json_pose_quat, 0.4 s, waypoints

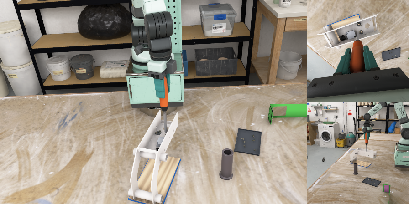R 408 48 1085, 0 0 -100, -91 42 0, 29. Camera 1247 88 1579, -84 -8 -54, -4 100 -8
{"arm": {"position": [0.408, 0.048, 1.085], "rotation": [0.001, 0.541, -0.841, -0.002], "gripper": 0.029}}

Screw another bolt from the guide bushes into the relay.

{"arm": {"position": [0.396, 0.046, 1.082], "rotation": [0.000, 0.430, -0.903, -0.002], "gripper": 0.000}}
